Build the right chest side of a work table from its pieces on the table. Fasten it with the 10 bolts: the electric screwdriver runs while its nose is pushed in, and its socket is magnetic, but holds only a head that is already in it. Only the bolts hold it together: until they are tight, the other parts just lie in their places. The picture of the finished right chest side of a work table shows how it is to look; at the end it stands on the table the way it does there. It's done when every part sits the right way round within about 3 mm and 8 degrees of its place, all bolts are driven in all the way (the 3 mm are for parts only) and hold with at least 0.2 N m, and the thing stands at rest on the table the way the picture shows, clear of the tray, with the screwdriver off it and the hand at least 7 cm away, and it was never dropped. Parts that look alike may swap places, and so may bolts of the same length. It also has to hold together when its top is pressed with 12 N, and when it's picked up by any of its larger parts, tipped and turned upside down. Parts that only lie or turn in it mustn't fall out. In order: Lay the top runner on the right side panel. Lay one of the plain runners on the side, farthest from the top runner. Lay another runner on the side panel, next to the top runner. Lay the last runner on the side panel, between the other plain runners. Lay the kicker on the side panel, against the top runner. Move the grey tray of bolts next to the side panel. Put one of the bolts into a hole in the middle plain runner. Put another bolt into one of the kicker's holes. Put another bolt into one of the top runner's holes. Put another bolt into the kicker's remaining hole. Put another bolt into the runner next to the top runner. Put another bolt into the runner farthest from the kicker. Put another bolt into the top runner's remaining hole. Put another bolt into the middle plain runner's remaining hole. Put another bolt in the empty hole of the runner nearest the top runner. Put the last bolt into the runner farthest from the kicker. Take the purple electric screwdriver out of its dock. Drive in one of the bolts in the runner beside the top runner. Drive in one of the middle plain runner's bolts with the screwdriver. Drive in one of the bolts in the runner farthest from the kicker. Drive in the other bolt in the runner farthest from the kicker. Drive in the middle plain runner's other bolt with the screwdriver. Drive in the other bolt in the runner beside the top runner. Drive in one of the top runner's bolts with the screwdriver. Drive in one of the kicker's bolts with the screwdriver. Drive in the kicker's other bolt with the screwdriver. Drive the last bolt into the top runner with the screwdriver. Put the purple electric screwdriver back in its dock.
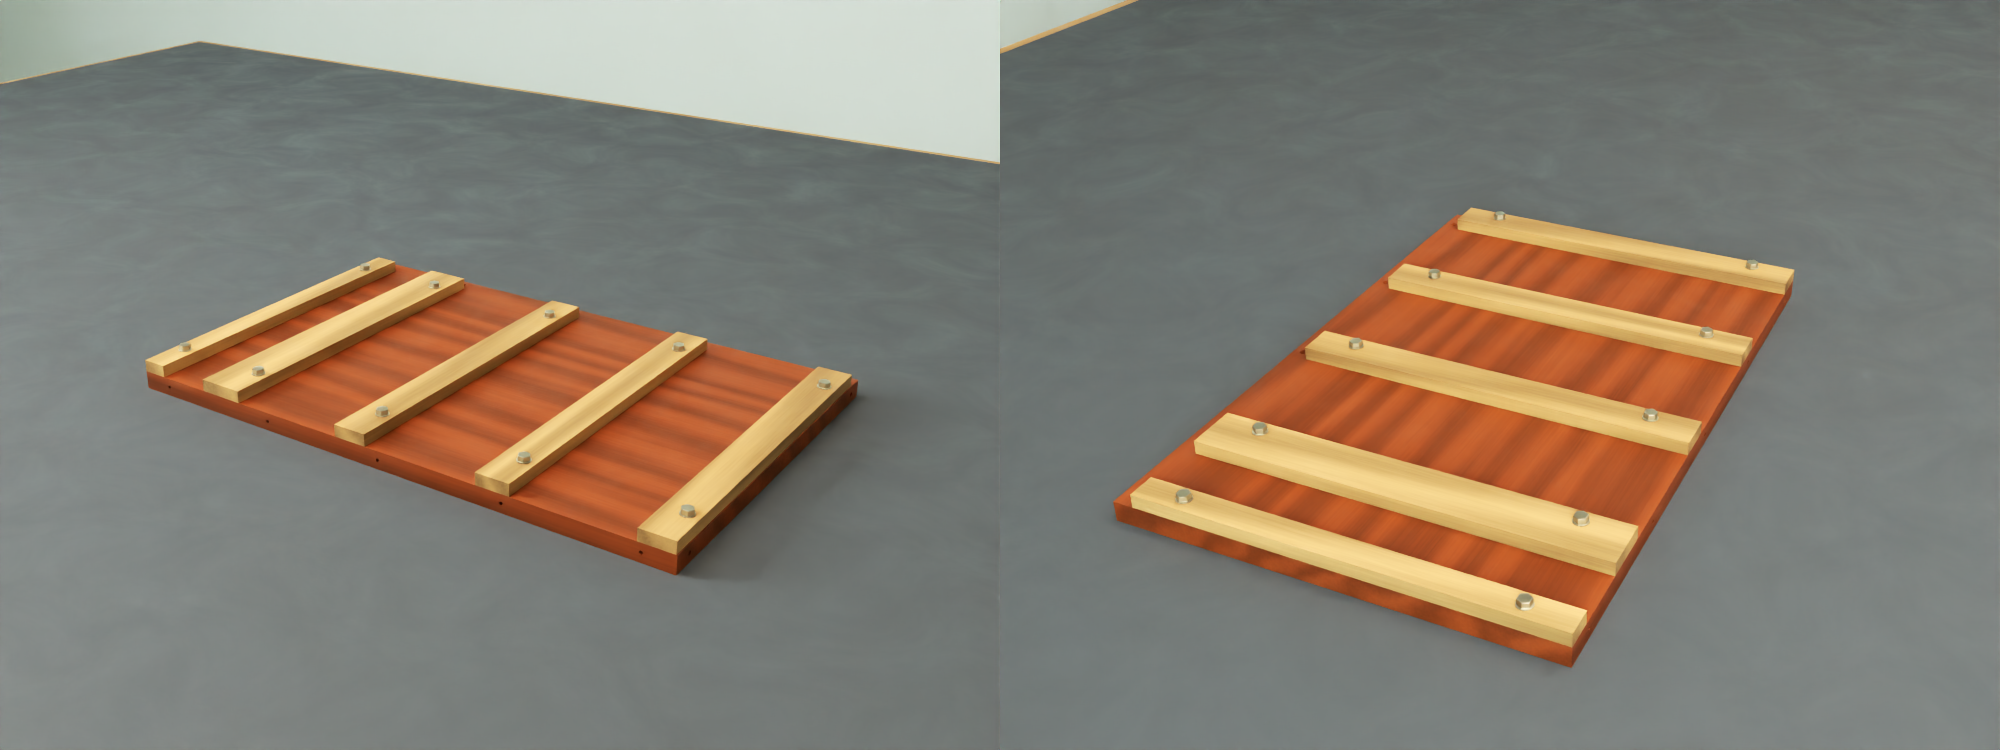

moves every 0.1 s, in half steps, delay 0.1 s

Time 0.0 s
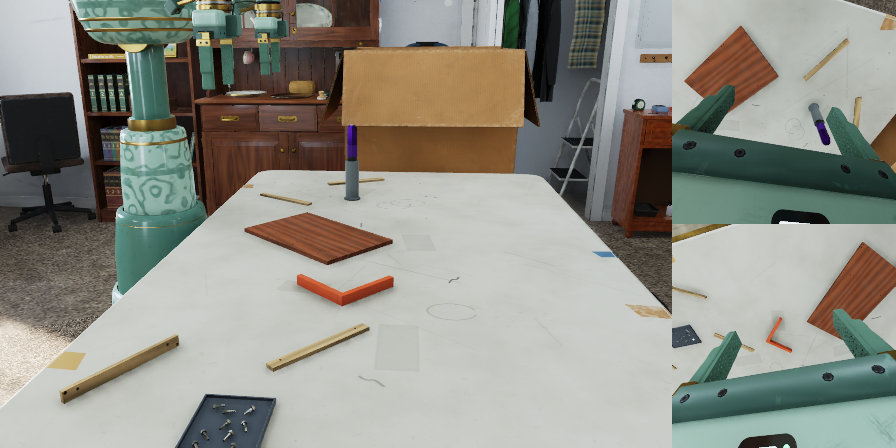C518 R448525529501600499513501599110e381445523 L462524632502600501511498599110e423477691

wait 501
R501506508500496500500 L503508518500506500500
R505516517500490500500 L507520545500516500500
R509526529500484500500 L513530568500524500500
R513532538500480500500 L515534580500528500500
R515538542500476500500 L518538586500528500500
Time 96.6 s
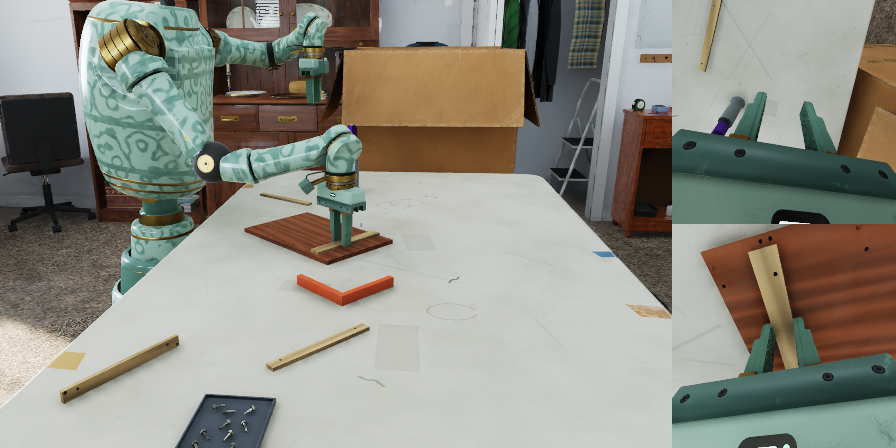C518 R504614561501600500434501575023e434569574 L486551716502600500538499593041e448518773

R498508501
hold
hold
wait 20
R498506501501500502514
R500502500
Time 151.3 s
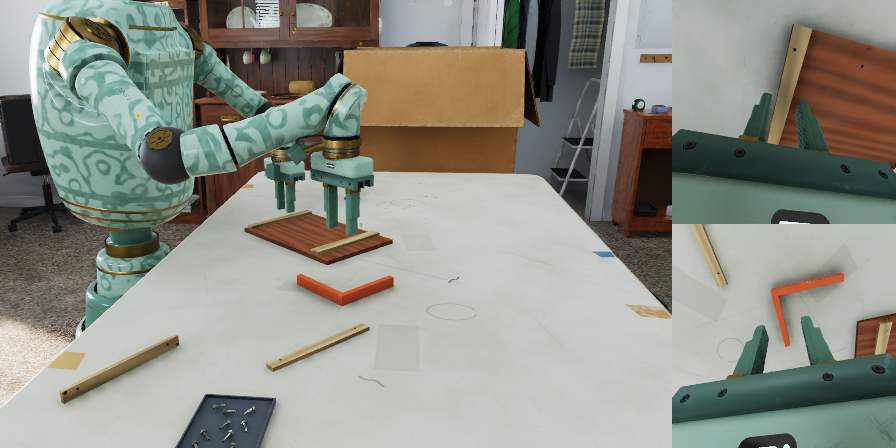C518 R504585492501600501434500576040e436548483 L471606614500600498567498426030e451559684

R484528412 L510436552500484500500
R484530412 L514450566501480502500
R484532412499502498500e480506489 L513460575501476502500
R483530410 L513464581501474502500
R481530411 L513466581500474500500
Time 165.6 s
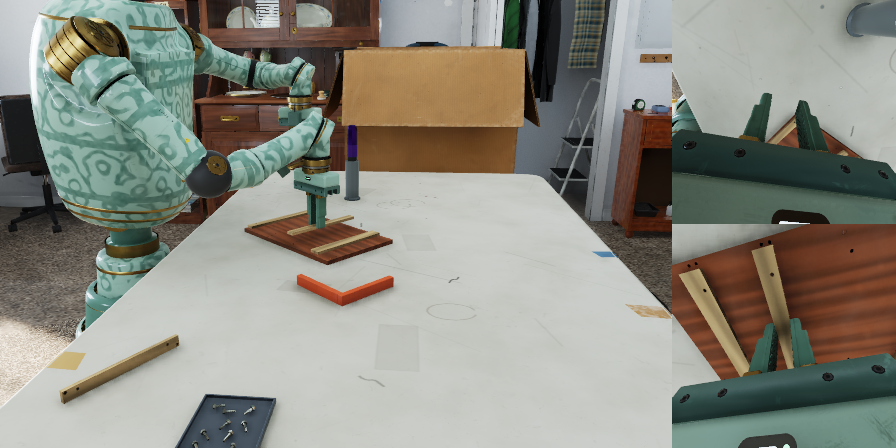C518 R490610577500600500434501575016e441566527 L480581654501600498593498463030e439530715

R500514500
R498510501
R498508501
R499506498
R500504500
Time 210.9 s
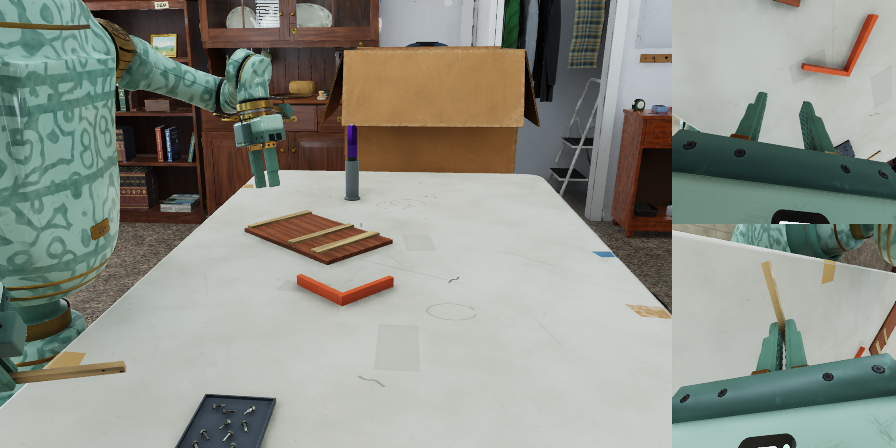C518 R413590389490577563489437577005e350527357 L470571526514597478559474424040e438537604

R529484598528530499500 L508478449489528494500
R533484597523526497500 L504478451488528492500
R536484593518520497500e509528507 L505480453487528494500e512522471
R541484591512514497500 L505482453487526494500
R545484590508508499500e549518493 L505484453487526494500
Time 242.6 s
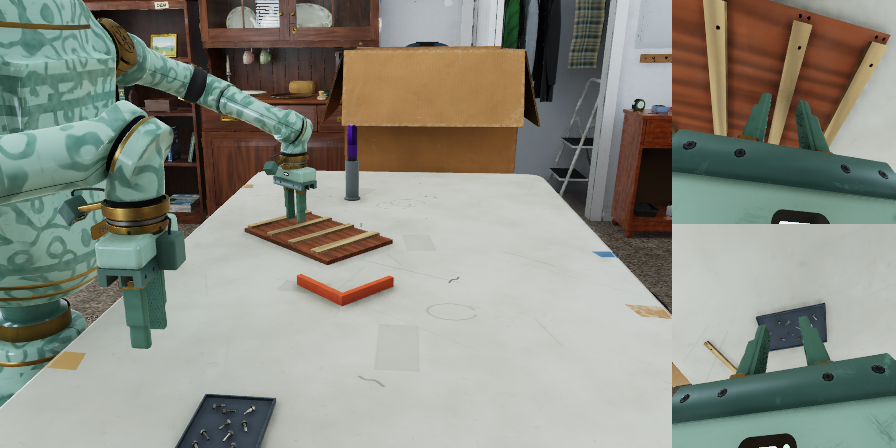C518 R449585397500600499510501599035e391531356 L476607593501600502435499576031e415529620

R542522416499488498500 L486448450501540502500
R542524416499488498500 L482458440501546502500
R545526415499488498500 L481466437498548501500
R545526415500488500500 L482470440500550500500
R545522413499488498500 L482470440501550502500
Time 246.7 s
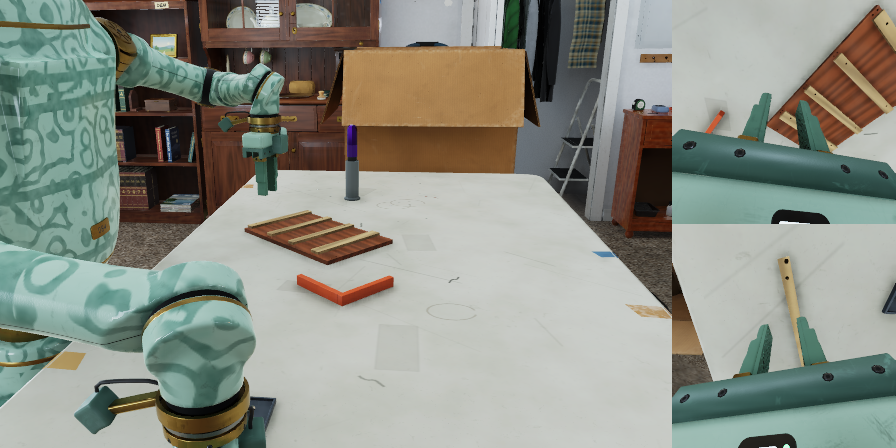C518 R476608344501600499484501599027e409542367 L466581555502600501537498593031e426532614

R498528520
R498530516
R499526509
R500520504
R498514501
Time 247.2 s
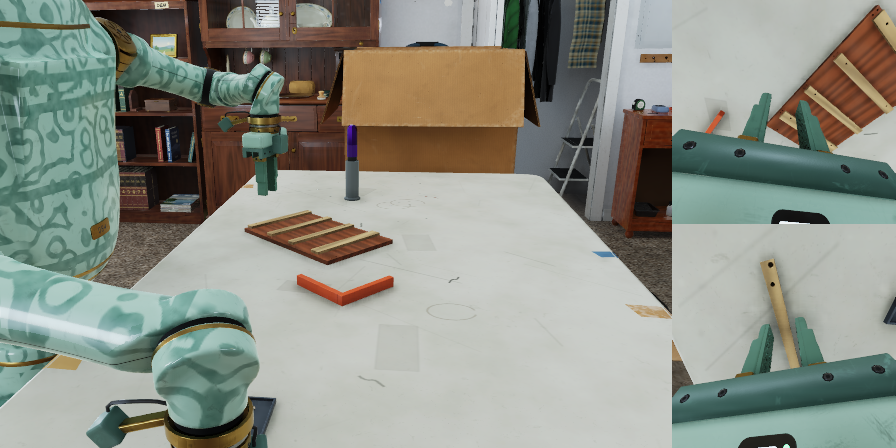C518 R475615348500600500484501599027e408545368 L466581555502600501537498593031e426532614

R498510501499500498472
R500506500
R500502500500500500500
hold
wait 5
Re501512508
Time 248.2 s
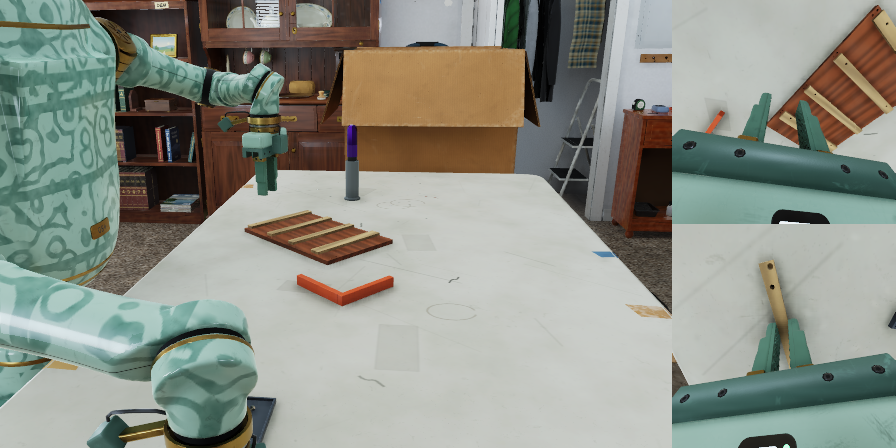C518 R475617348501600499484501599012e409546369 L466581555502600501537498593031e426532614

hold
hold
hold
hold
hold
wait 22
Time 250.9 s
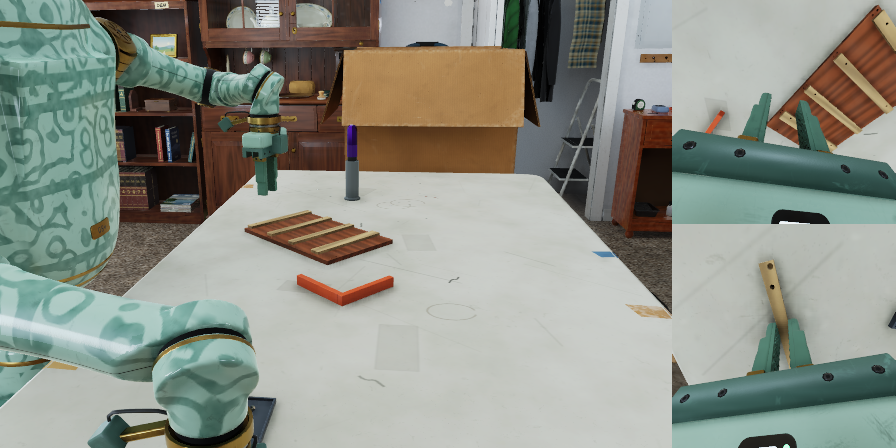C518 R475617348501600499484501599012e409547370 L466581555502600501537498593031e426532614

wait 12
R500496500 L499498498498500501505
R497472499 L496498491493500503500
R496442500 L492498481487498505500
R496418506500494500500 L490496476481496506500
R497410519501486502500 L491494473477496507500
R494424543501472502500 L492492471475496508500
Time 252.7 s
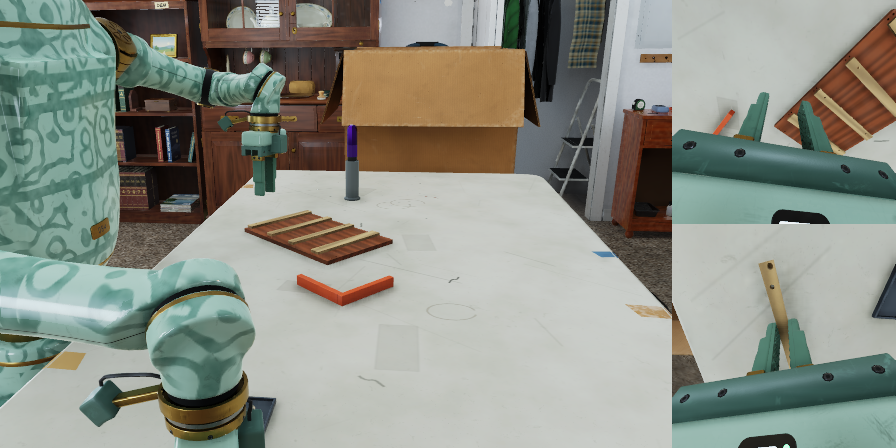C518 R475606349501600499482501598012e406544366 L465580552498600492536508593036e425532615

R490444567501456502500 L491492467473494509500e490510502
R486462581501446502500 L490492465473494509500
R485474586503442501500 L490492465473496509500
R485480586503442501500 L490490465471496509500
R483480587501442502500 L490492465471494509500
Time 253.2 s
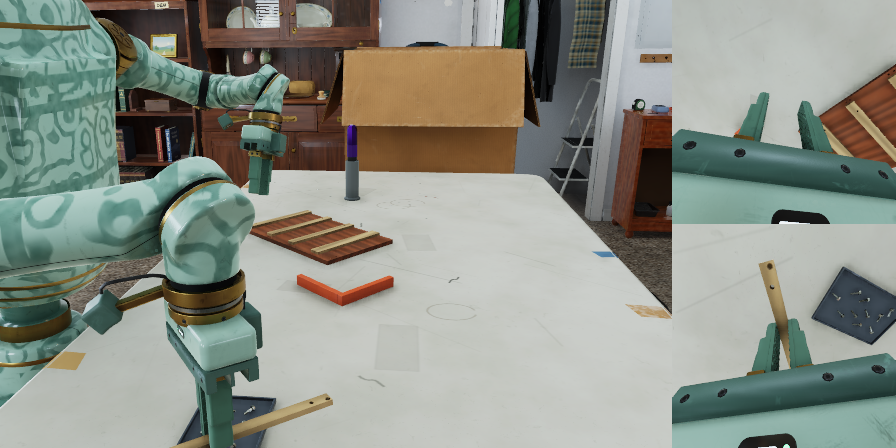C518 R473592366501600499445502584012e401541362 L463579543491595469530533590036e423534615

R484480588501440502500 L490492465471494509500
R487482590503440501500 L491490467473496507500
R487482590502442499500 L491488467473496507500
R487480590498442496500 L491490467473494507500
R489480589499442492500 L492490464471494508500
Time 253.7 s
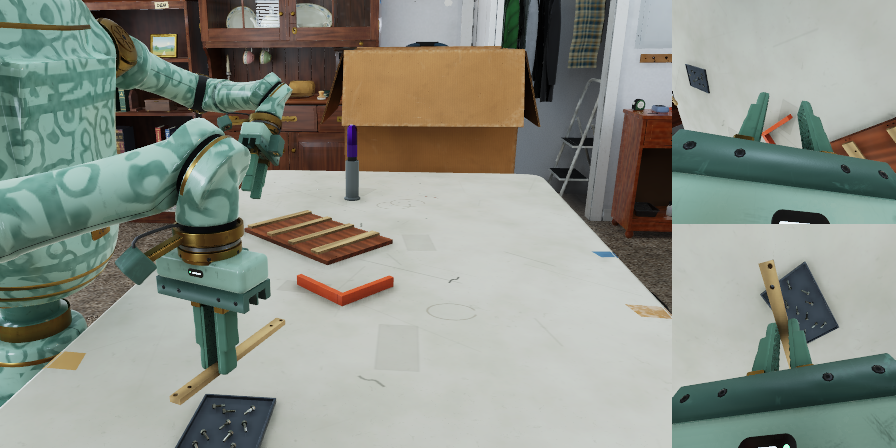C518 R470587389502600500410501543012e403542364 L460577534485582445523557579036e420536616

R490480586498444486500 L493490466471496508500
R492482585500446478500e503526518 L491490467471496508500
R493482583500448474500 L491488467472494505500
R495482578505452470500 L491488467472494505500
R500482574508454467500 L491486467472496505500
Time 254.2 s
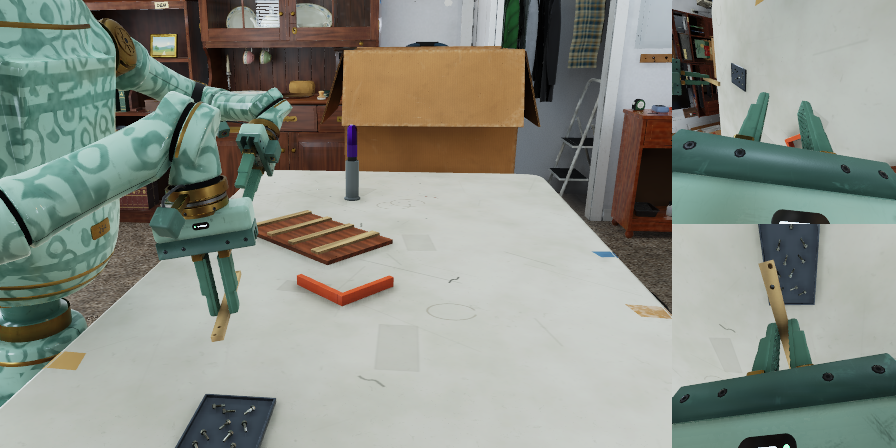C518 R469582412517598502402517492012e406547368 L458575525483564425514577562036e416540616

R500482569511456463500e469548519 L493486466472496505500e483534490
R497482568515458462500 L494486468470494506500
R497482568519460462500 L492488469470494506500
R496480571524462462500 L492486469472496505500
R496480569526462463500 L494486468472496505500
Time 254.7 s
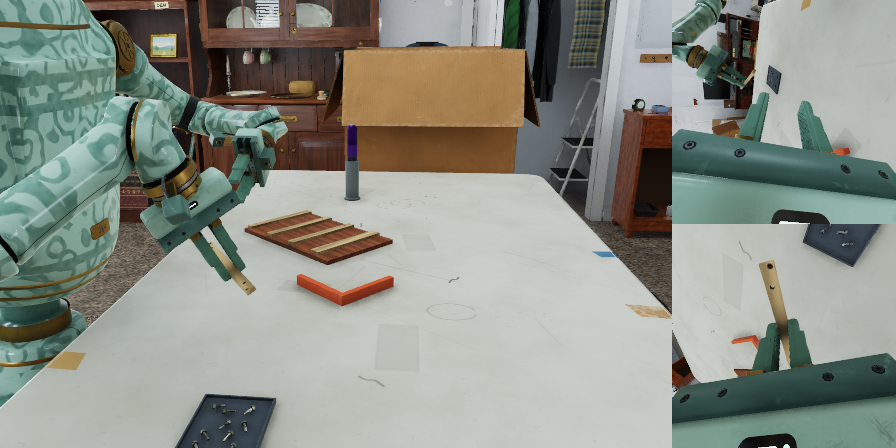C518 R469577432544586525424550459012e397558372 L455572516484540410507592539036e411548613

R493480568529462465500e446540522 L493488466472494505500
R491480568530462468500 L492488464472494505500
R491478568534462471500e459532527 L493486462474496504500
R489478569536460472500 L492486460476496503500
R487478570537460474500 L492490458479496502500
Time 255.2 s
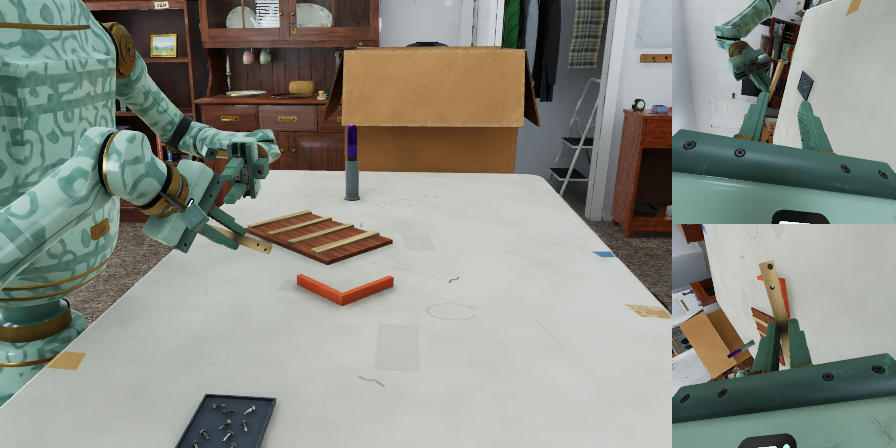C518 R468571451552559562461581456012e385568378 L453569506487515402501599515036e407559606

R485478569539462478500e492526533 L492494460486498502500
R482478568540462482500 L496496463490498502500
R481478566542460485500 L495498467494498500500
R484476561540460488500e522528554 L494498470
R484478552537466491500 L497498476
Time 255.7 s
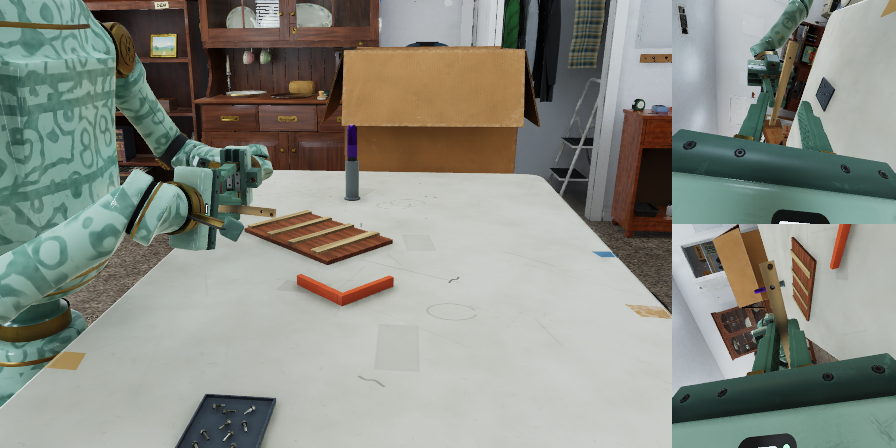C518 R464565470532522592491598480012e384575387 L452567496489502401499600502036e405568598

R485482543532472494500 L497500482
R491490525517484495500 L497500488
R495496509506494498500
hold
hold
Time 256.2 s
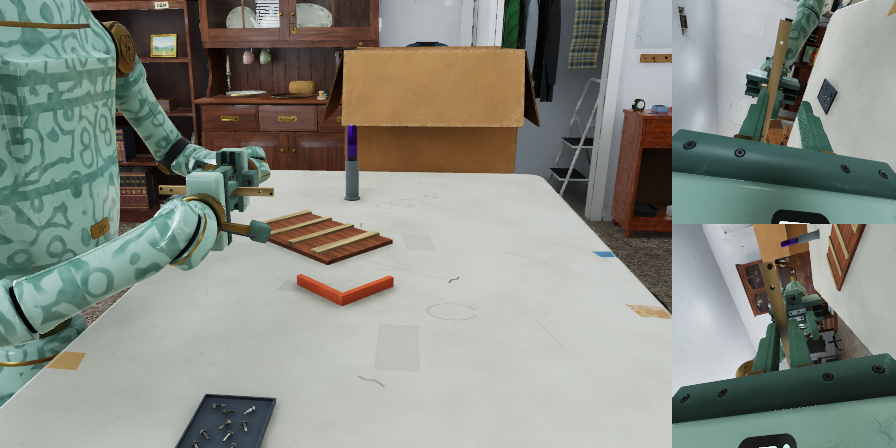C518 R461562479512499599499600501012e388579398 L451567491489502401500600502036e407569596

hold
hold
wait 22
L499494492500500500492
L495486478
L494480468
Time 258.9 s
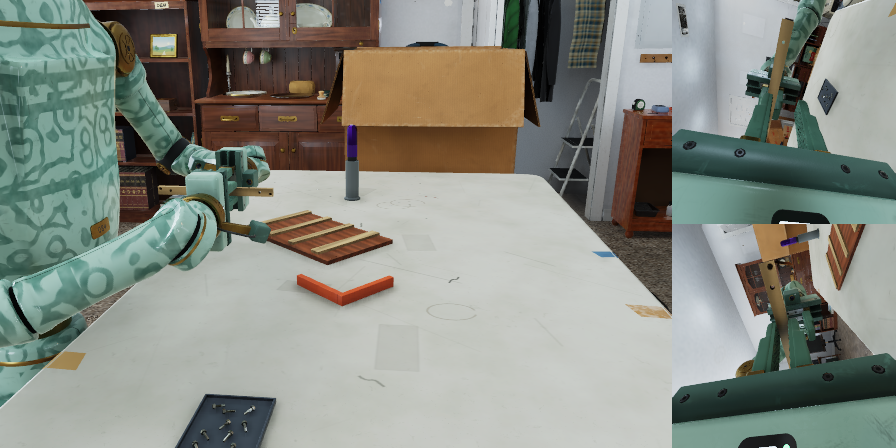C518 R461562479512499599499600501012e388579397 L451567490489502401499600502028e407569595

L495480467
L497486471499498498500
L497494477
L496498484
L497500488
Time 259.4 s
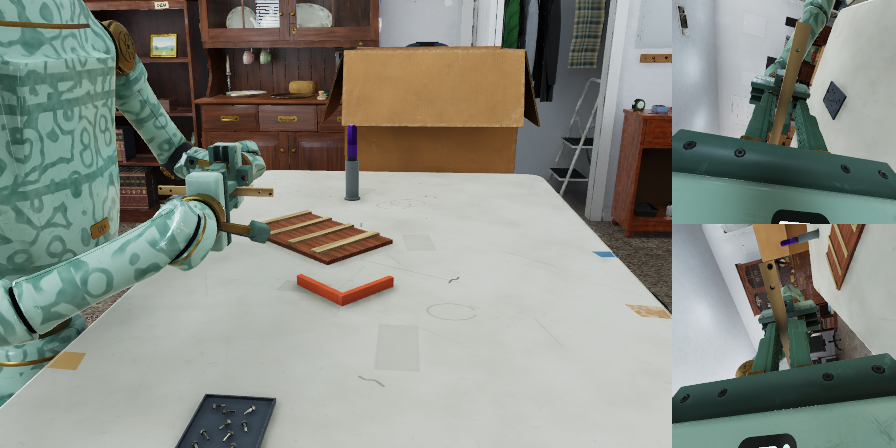C518 R461562479512499599499600501012e388579397 L450563482490501401500600501028e410571591

L499500492500500500472
hold
hold
hold
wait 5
R500498500500500500518 Le507494508
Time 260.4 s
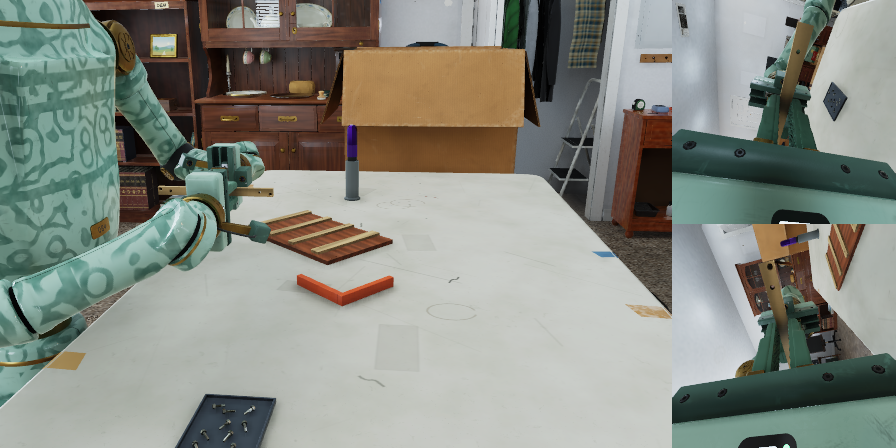C518 R461562479512499599499600501012e388579397 L450563481490501401500600501012e411572590

hold
hold
hold
R498500496
R498500490
R497502477
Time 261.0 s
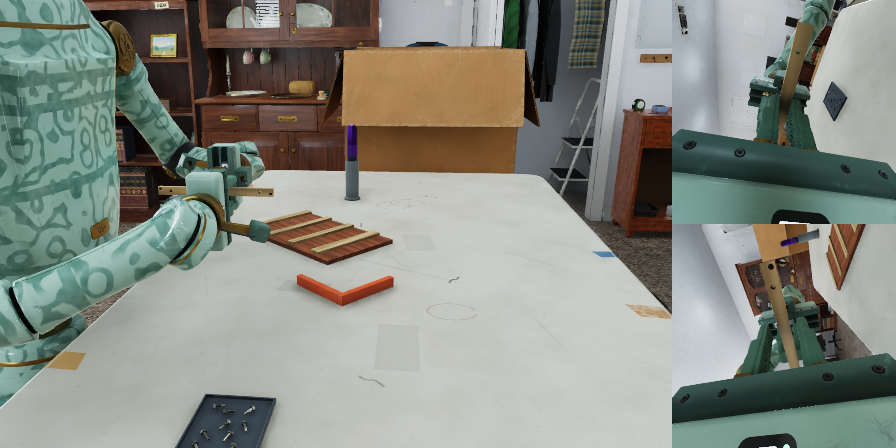C518 R461562479512499599499600501030e388579397 L450563481490501401500600501012e412571591

R495502461
R492502449
R493500445
R495500450
R497500471
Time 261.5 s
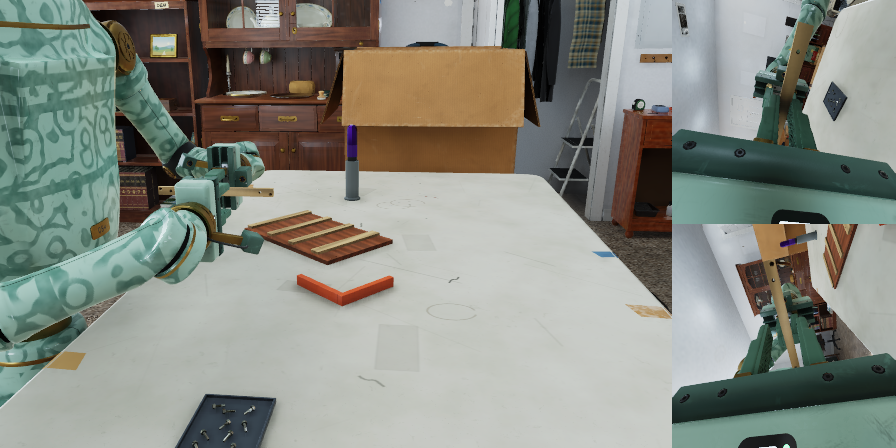C518 R460562468513499599499600501030e384577391 L450563481490501401500600501012e412571591

hold
hold
hold
hold
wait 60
R501500497498502501500 L502500504504504500500
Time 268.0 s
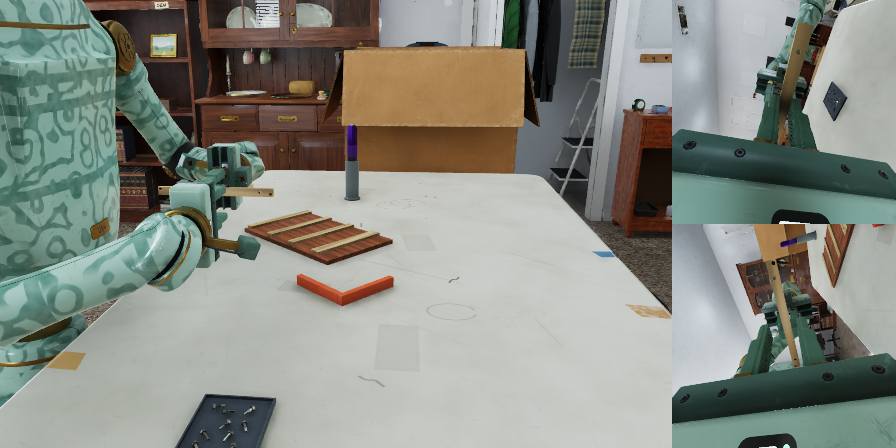C518 R460562464512499599499600501030e383576389 L450563481490501401500600501012e412571591

R506502489492508501500 L508508514516512498500
R513506478484516502500 L514516524528520495500
R516512470478522505500 L522522532536528492500
R517514467477524507500 L526524537541532490500
R521512466475526508500 L528524543544532486500
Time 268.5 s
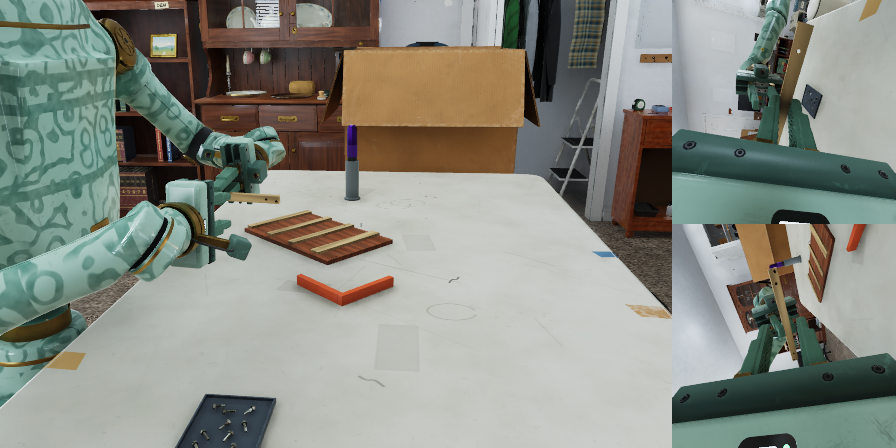C518 R462564459525512596495599488030e381573385 L454567487474523406507597522012e423563594

R522512463475528508500 L529522544544532482500
R519512462473528509500 L529522544542534481500
R519514462474528511500 L531524546541534479500
R517514461477528512500 L531524546540532475500
R512514461477528513500 L531522544539532473500
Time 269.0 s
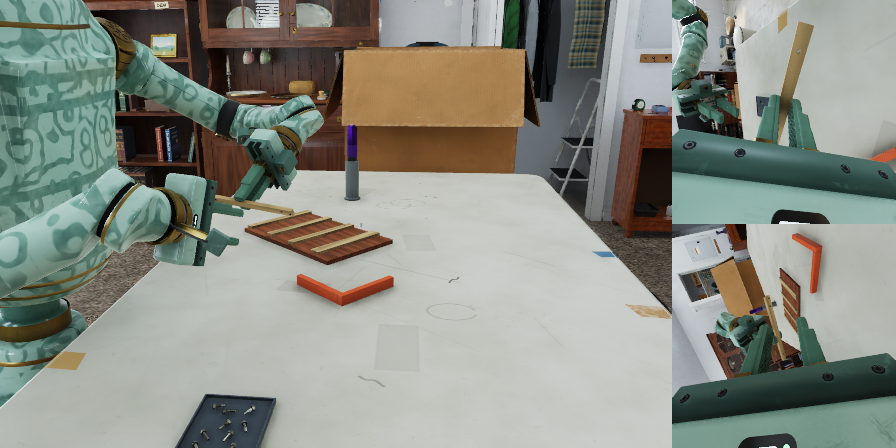C518 R468568449545537581481593468030e378566376 L463573499457562434534579551012e442548592

R508512462476528516500 L533522543537534470500
R508512460477528518500 L535522544535534469500
R506512461479528517500 L538522547532534468500
R501510461480526519500 L543520547529536465500
R497512460480526521500 L545520547524536464500
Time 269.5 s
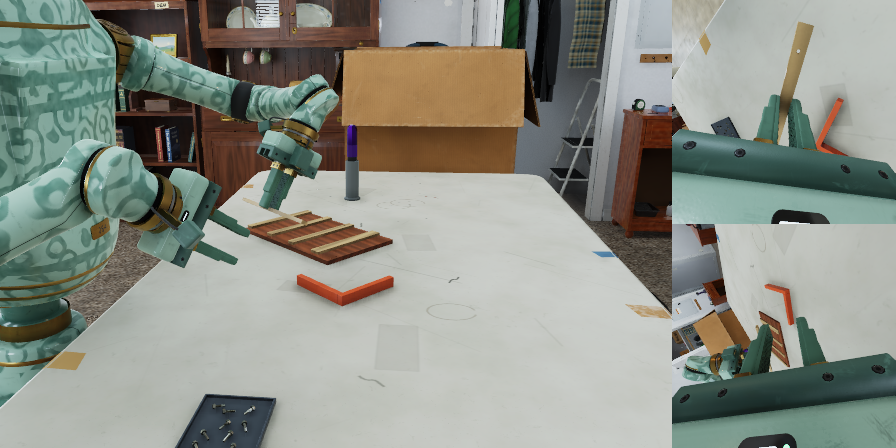C518 R470572438556559558457580458030e379560370 L473578511465589471570546555012e452538586

R495512461480528521500 L547520548522538465500
R493512462483528522500e521488494 L548522550519542466500
R491512463483528522500 L551522551515544468500
R487514462484528524500 L552522552510546470500
R485512463486528525500 L552522554505550474500e479530513
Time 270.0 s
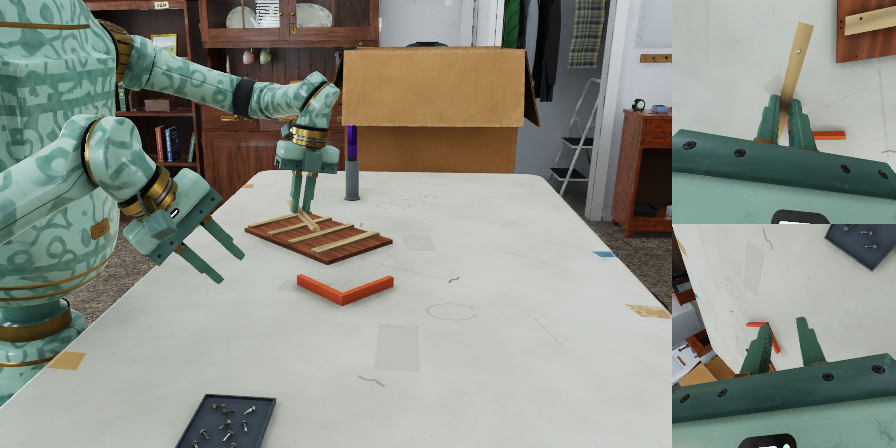C518 R468575427553578532432562461030e384555366 L487583524489599496595512528012e453536585

R481510464489526526500 L554524558502552480500
R478510466489526526500 L556524559501554487500
R473510466489528526500 L558522558499556492500
R471512466492528527500 L557524557498556496500
R468510468494528528500 L556524557499556498500
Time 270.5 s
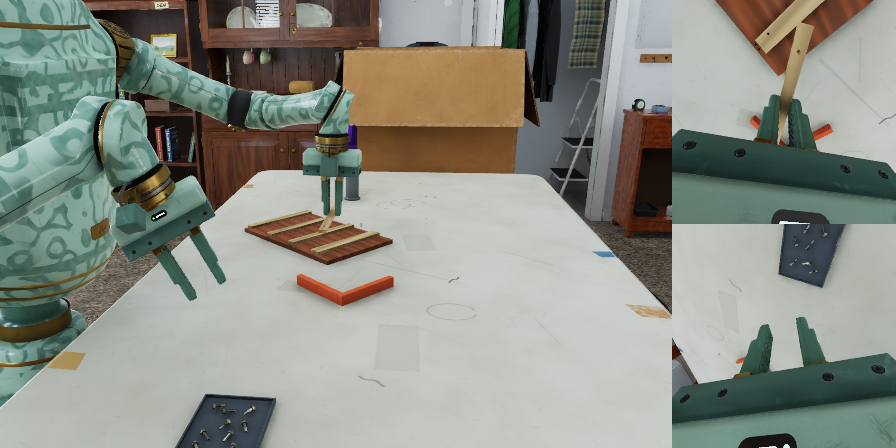C518 R462578417539592511412540476030e390549363 L503589539500600499598499478012e449542587

R466510469494526528500 L556526557499556498500
R465508467494526528500 L556528559499556498500
R466508469497528529500 L553532556499554498500
R466508470499526529500 L542542545501544497500
R468508474500524526500 L530550531500530496500
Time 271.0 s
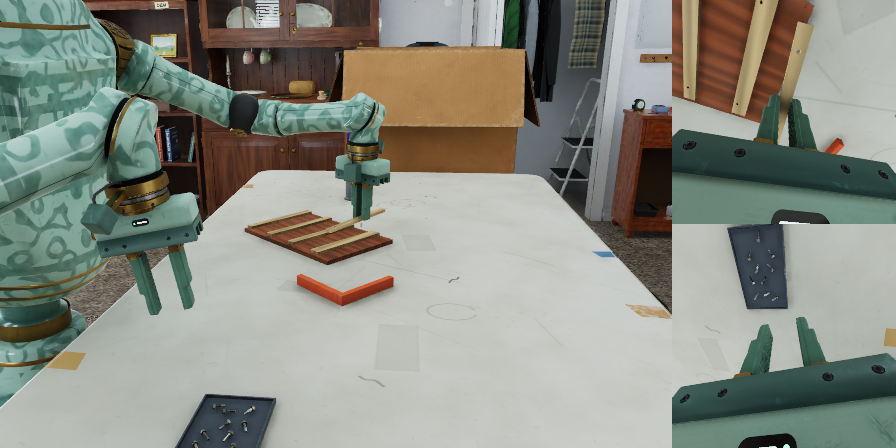C518 R452581408515599501401515500030e393541360 L518597554499600498575500434012e451544583

R471506477500522522500 L518550517499516498500
R480502482502516516500 L506540504499506498500
R490500491501508508500 L499522498
R495500498
R498500501
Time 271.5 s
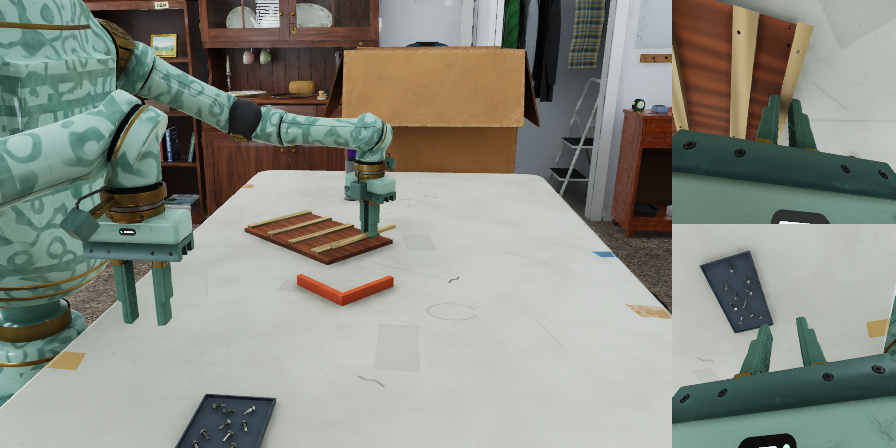C518 R447582404501600500401501514030e393536358 L521606557500600499568499426012e451547578

hold
hold
hold
L500500500
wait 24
L496504502
L493512505
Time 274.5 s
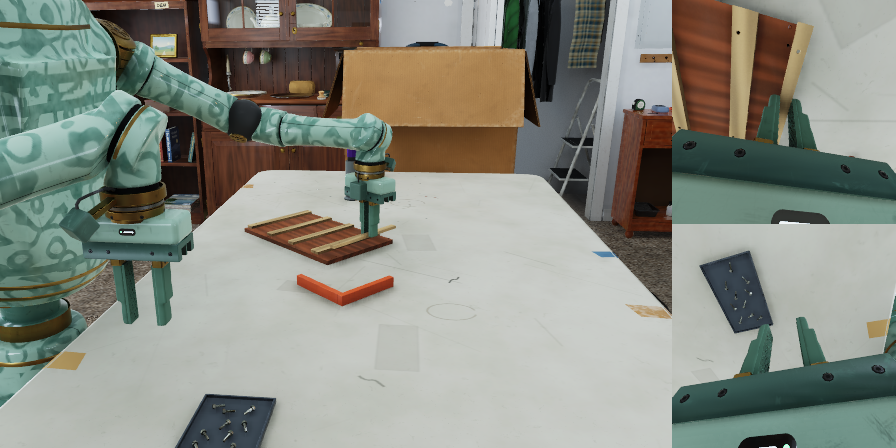C518 R447582404501600500401501514030e393536358 L521606557500600498568499426012e451547578

L492516507498502501500
L492516507
L495516504
L496516502
L497512499
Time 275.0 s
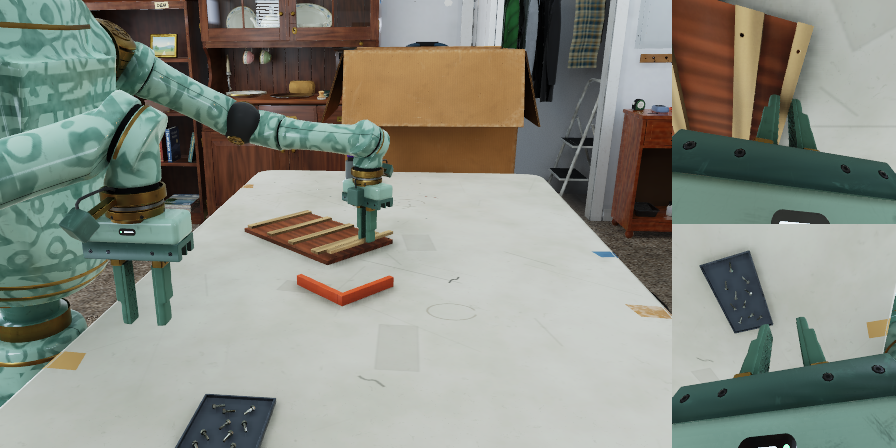C518 R447582404501600500401501514030e393536358 L520610558499600497567498426012e450548579

L500508500
L500506500
L500506500
L498506501
L498506501
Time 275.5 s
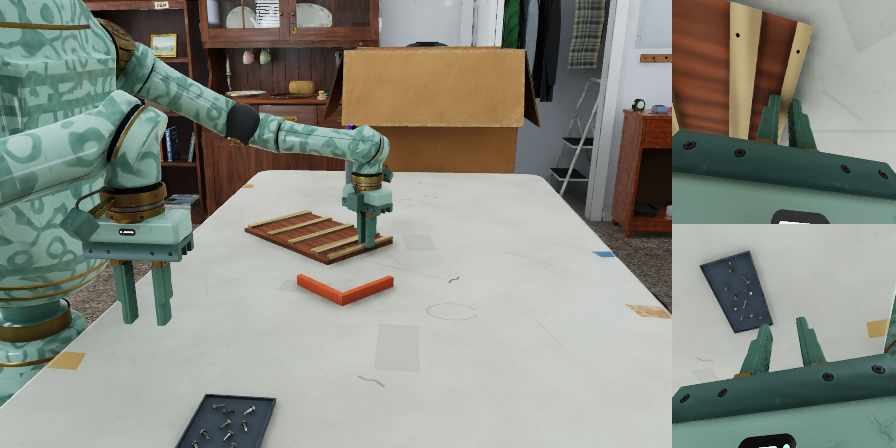C518 R447582404501600500401501514030e393536358 L520613558499600497567498426012e450549578

hold
hold
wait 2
Le495508493
hold
hold
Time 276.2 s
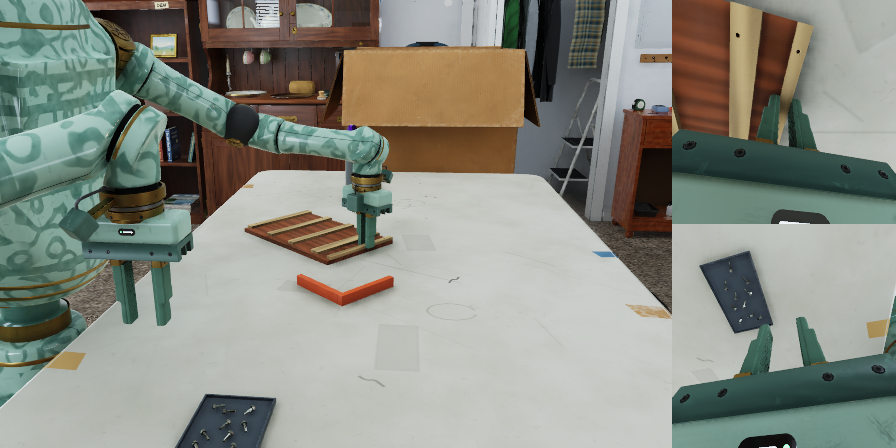C518 R447582404501600500401501514030e392536358 L520613558500600498567498426012e450550577

hold
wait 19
L500504500500500500514
L500502500
L499498498
L499496498
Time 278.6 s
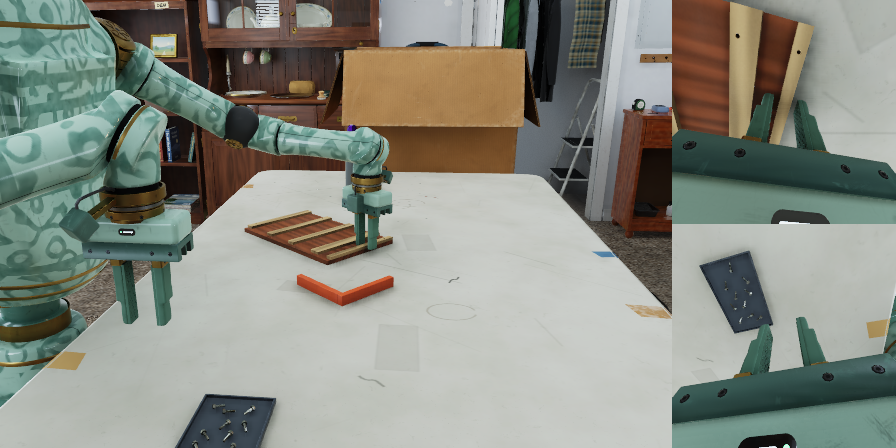C518 R447582404501600500401501514030e392536358 L520614558500600498567499426026e449550577

hold
hold
hold
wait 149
R504502498500500500540 L498494501
R519512494500500500540 L498472501
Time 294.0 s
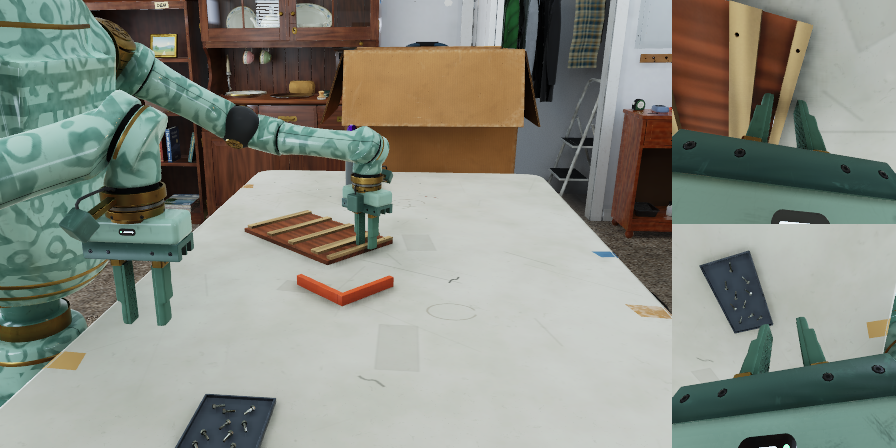C518 R447582404501600500401501514030e392536358 L520613558500600497567498426026e449550577

R537524489500500500540 L497448499500496500500
R550534486500498500540e522538523 L491428493500488500500
R556540484 L481420484500482500500
R560542482 L469422476500472500500
R559542485 L460428471501464502500
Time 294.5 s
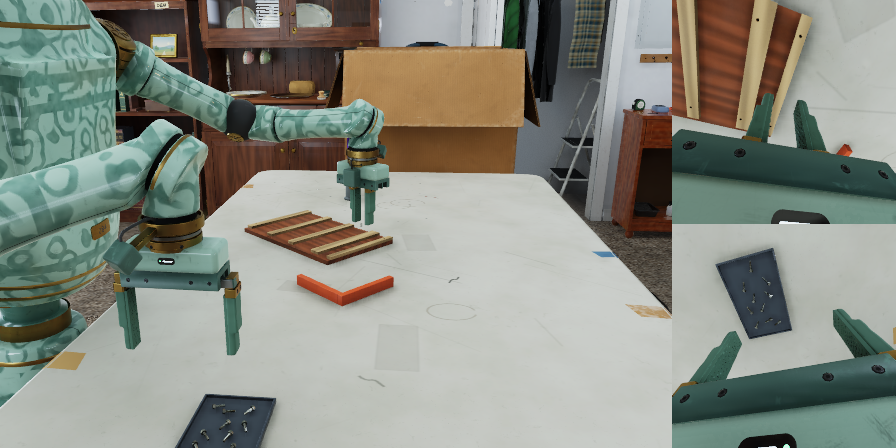C518 R459591400500600501401500513110e397543362 L517597555501600498574498433026e449547583

R547546488 L458438472499462503500
R533546491 L461448473499464503500
R517542495 L467456477501470502500
R506534500 L474466483501476502500
R500520500 L485482491
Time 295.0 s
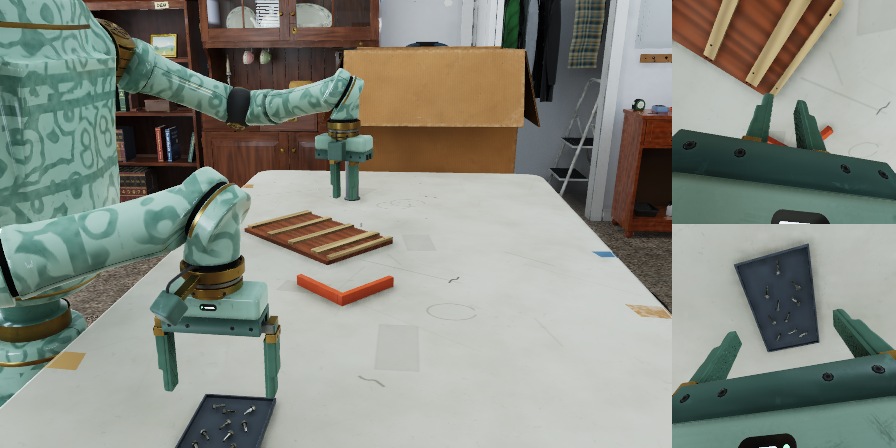C518 R468603397500600501401500513110e402551369 L507582549502600499591498459026e447541590

L495494498
hold
R500498500500500500500
hold
hold
hold
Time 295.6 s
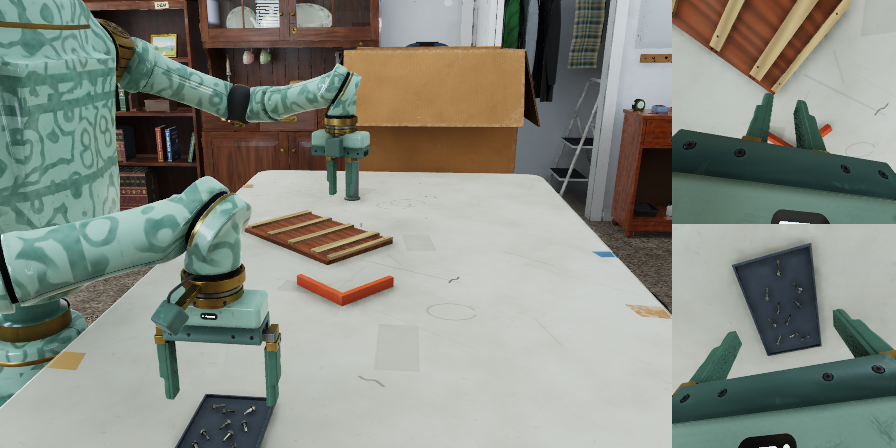C518 R468604397500600501401500513110e402553370 L506581548501600499593499462026e448540591

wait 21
R498512501
R498530501
R497540499
R497540499
R498534501
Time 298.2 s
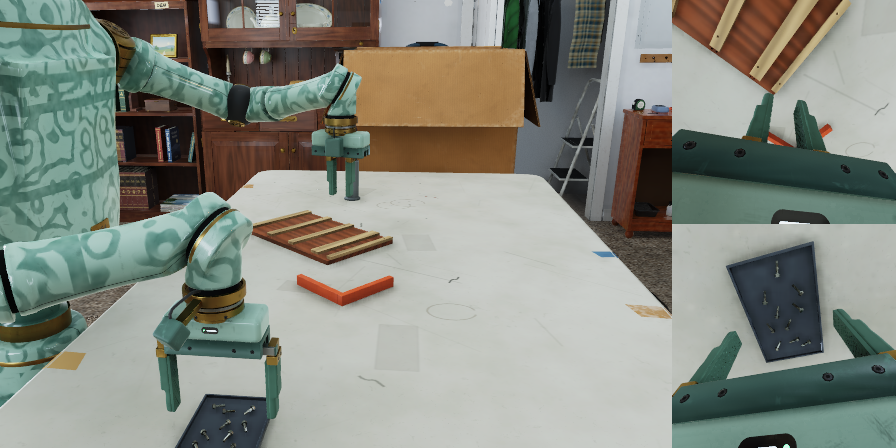C518 R468610397500600501401500513110e401555371 L506581548501600499593499462026e448540591

R498528501
R500518500
R500512500499500498460
R498506501499498498460
R498500501500500500460
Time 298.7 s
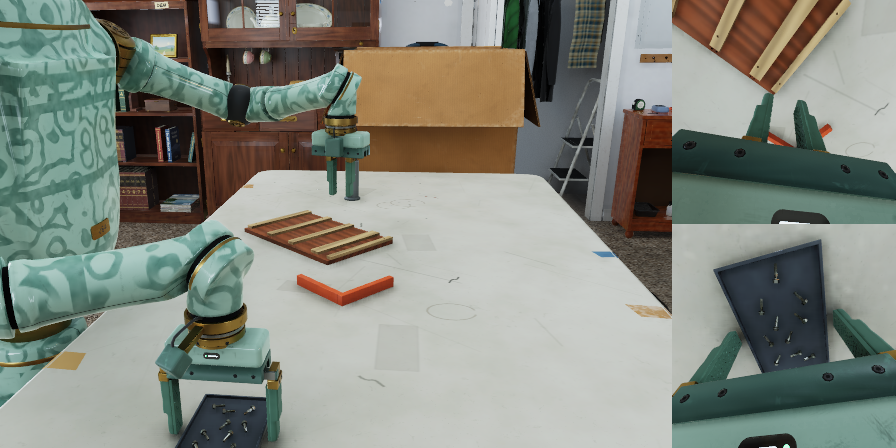C518 R468617397501600500401501513101e400558373 L506581548501600499593499462026e448540591

R500500500500500500490
R500500500500500500490
R500500500500500500490
hold
hold
hold
R500500500
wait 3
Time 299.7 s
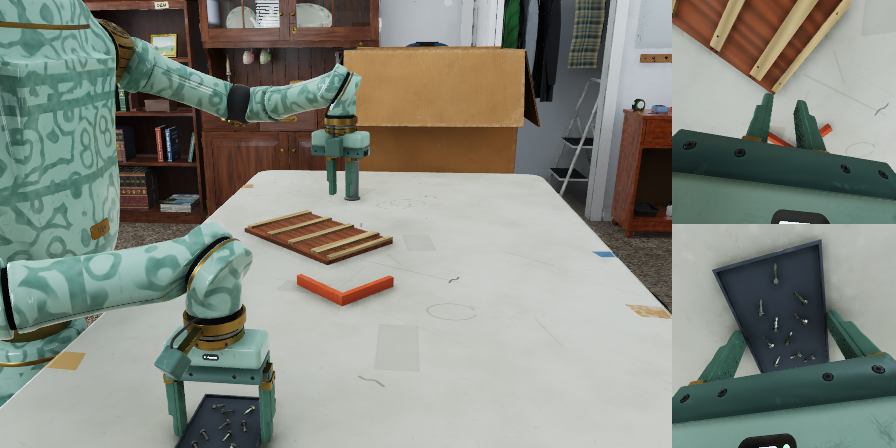C518 R468617397501600500401501513095e400558373 L506581548501600499593499462026e448540591

hold
hold
Re507476486
hold
hold
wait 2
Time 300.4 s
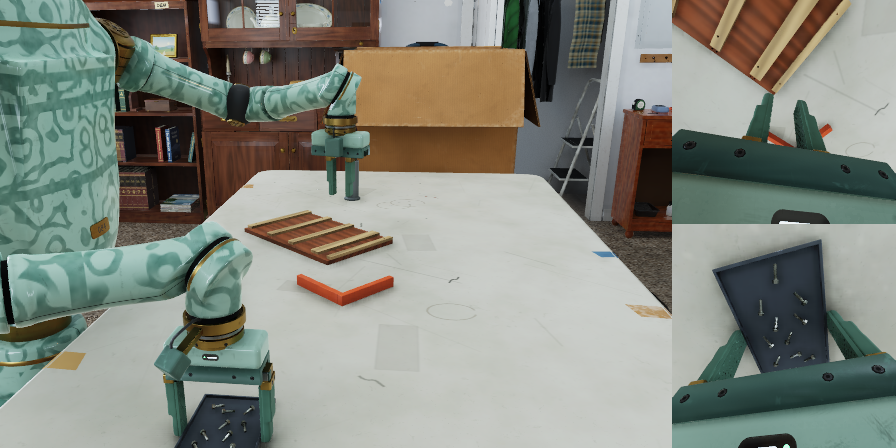C518 R468617397501600500401501513095e401555372 L506581548501600499593499462026e448540591

R500490500 L517498500
R502474499 L542498496
R504454498 L562498494
R501438497 L573496494499498498500
R498434501 L578496490
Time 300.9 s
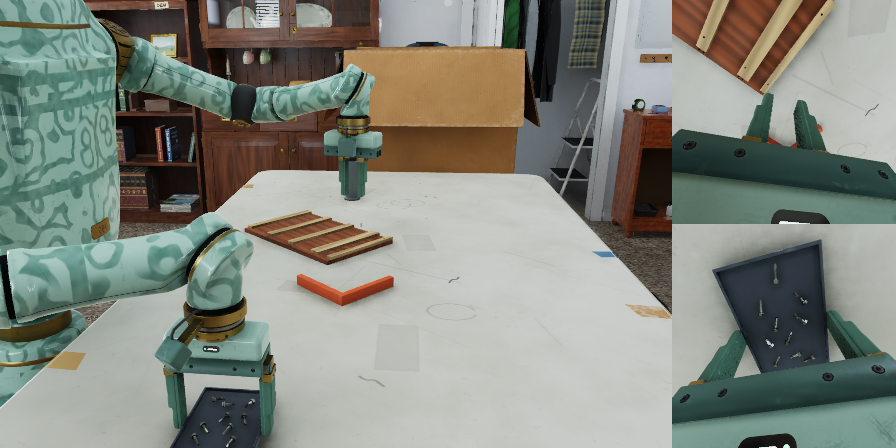C518 R468613397500600500401500513095e402553370 L514581548500600498593499462026e452539585

R500436500 L580498489
R500444500 L572500492
R500452500 L562500494
R498466501 L540498499
R498482501
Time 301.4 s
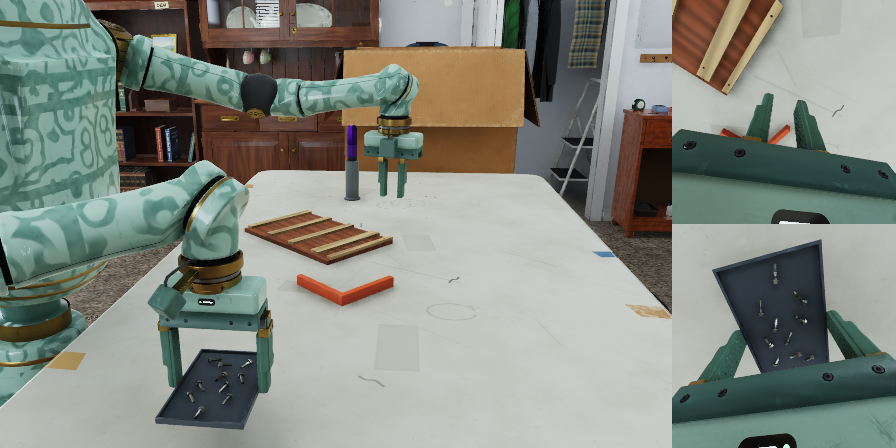C518 R468599397500600500401500513095e403546366 L534581545500600498593499463026e463531563

hold
L501498502
R500492500
hold
B500501500
